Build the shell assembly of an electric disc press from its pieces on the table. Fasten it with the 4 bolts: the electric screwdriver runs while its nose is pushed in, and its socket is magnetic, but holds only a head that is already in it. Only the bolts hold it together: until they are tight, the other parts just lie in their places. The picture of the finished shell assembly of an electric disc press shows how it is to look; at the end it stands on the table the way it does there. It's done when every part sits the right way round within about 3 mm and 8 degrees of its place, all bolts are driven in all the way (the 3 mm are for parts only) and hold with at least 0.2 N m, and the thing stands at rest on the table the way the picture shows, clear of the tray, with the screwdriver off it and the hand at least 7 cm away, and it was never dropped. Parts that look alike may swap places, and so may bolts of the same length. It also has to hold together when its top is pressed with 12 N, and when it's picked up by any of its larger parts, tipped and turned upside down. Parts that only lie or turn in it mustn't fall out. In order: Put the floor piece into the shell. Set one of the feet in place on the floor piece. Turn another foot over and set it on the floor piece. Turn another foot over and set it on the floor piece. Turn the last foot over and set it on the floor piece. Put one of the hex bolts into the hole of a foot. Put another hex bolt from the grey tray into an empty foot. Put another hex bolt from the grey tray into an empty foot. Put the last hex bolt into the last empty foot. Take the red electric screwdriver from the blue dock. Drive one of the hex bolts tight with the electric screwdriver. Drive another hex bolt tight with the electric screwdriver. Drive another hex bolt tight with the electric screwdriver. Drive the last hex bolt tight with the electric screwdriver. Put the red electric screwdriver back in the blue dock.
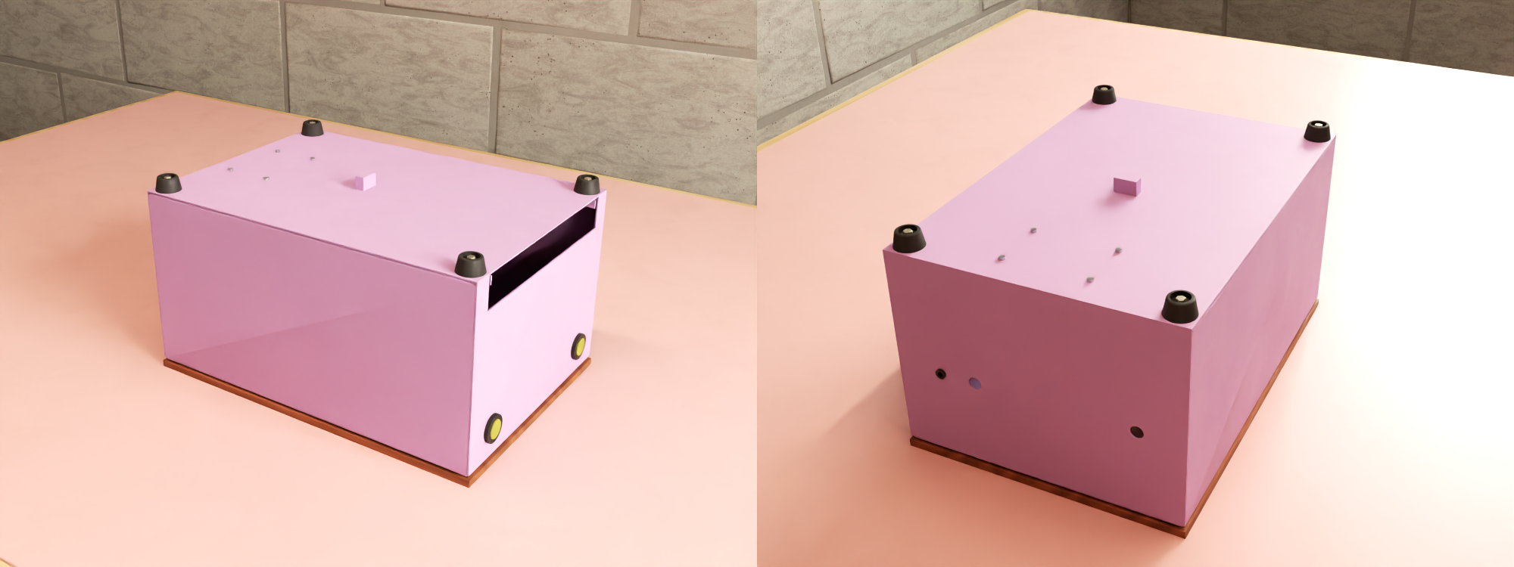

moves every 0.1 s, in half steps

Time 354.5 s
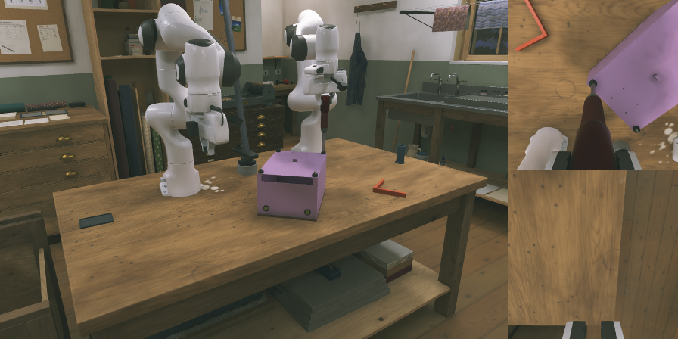C518 R466569494500600500551500414013e425487603 L570556615500600500414500449037e567485734

hold
L500508500
hold
hold
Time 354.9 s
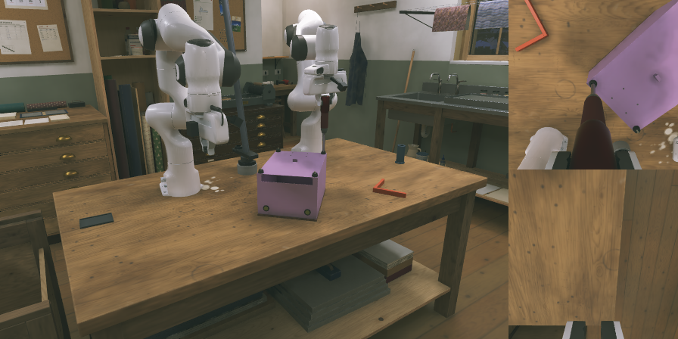C518 R466569494500600500551500414013e425487603 L570556615500600500414500449037e567485733

hold
hold
L500508502
hold
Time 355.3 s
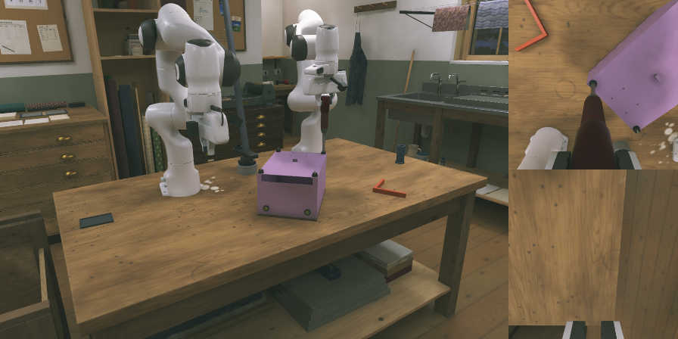C518 R466569494500600500551500414013e425487603 L570556615500600500414500449037e567485734

hold
hold
hold
hold
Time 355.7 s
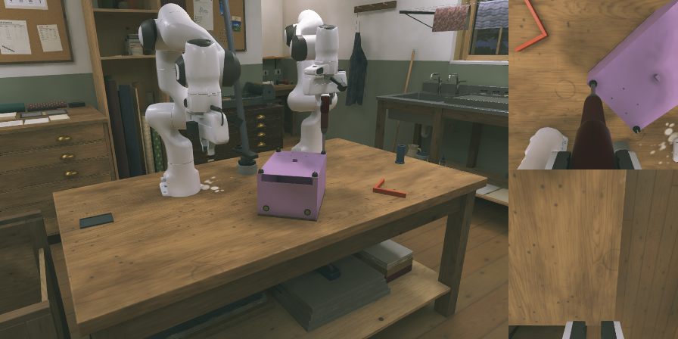C518 R466569494500600500551500414013e425487603 L570556615500600500414500449037e567485734

hold
hold
L500508500
hold
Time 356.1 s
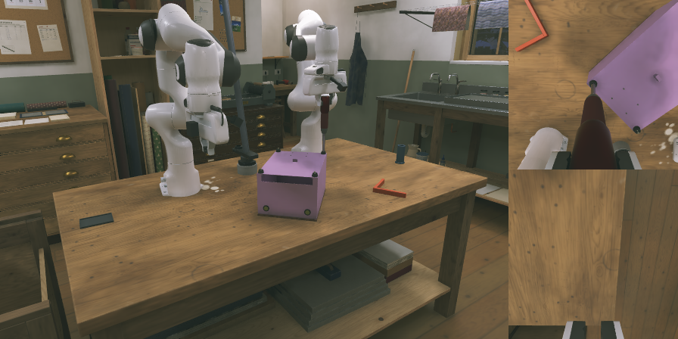C518 R466569494500600500551500414013e425487603 L570556615500600500414500449037e567485734

hold
hold
L500508500
hold
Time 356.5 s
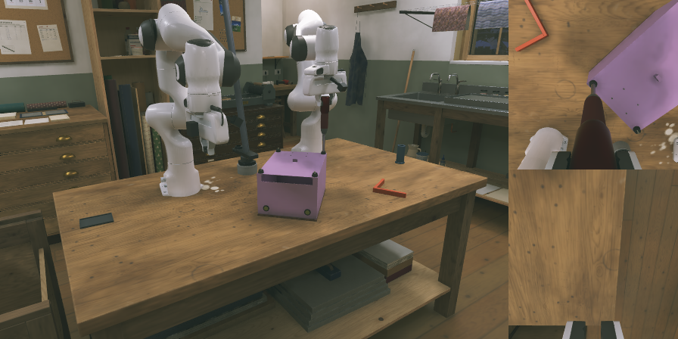C518 R466569494500600500551500414013e425487603 L570557615500600500414500449037e567485733

hold
hold
L500508500
hold
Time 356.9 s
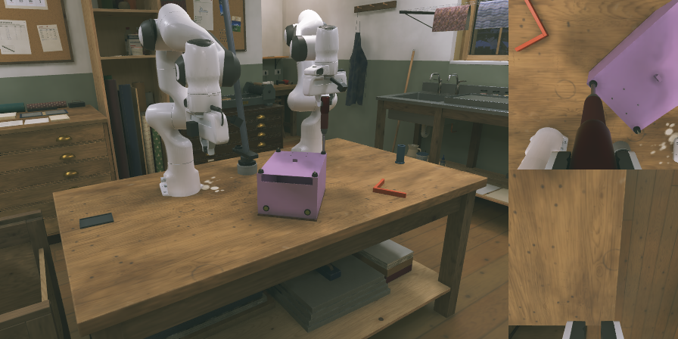C518 R466569494500600500551500414013e425487603 L570557615500600500414500449037e567485733

hold
hold
L500508502
hold
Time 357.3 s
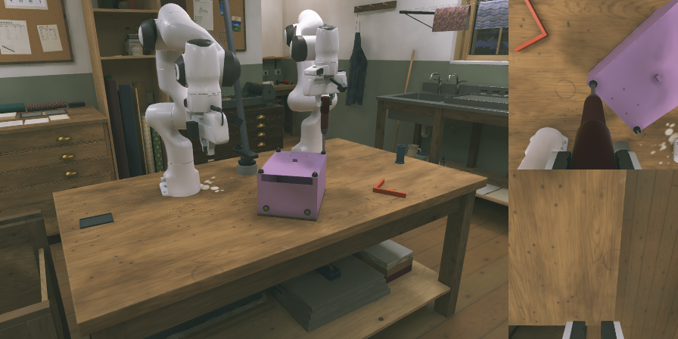C518 R466569494500600500551500414013e425487603 L570557615500600500414500449037e567485733

hold
L500508500
hold
hold
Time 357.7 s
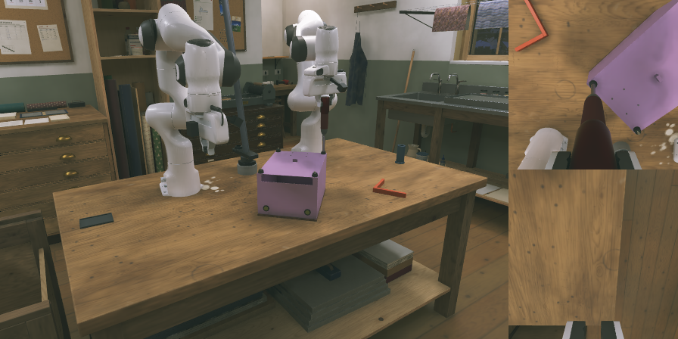C518 R466569494500600500551500414013e425487603 L570557615500600500414500449037e567485733

hold
L500508500
hold
hold
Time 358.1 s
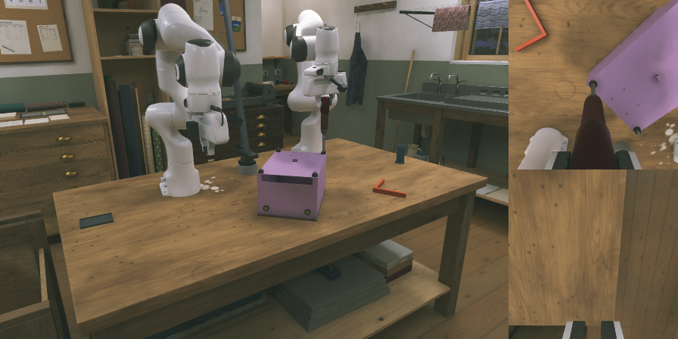C518 R466569494500600500551500414013e425487603 L570557615500600500414500449037e567485733

hold
L500508500
hold
hold
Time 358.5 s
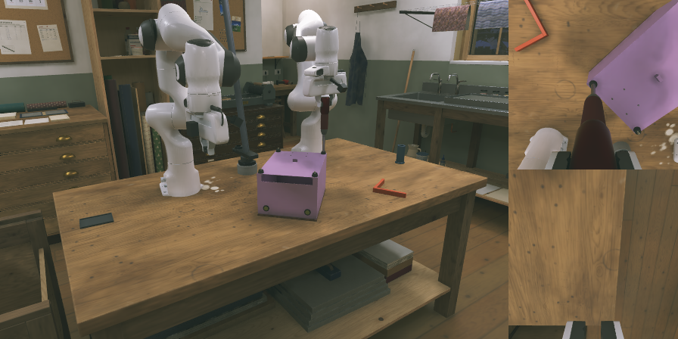C518 R466569494500600500551500414013e425487603 L570557615500600500414500449037e567485733

L500508502
hold
L500508500
hold
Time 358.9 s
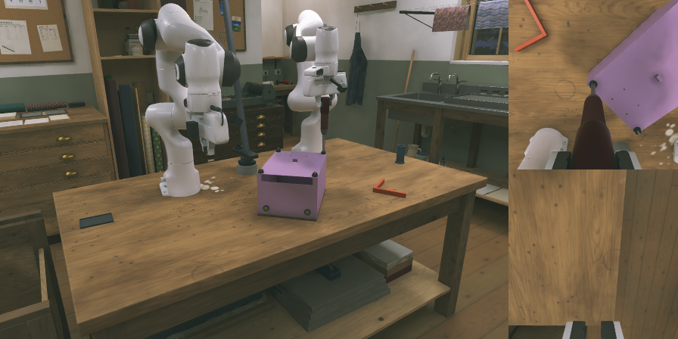C518 R466569494500600500551500414013e425487603 L570557615500600500414500449037e567485733

hold
hold
L500510502
hold
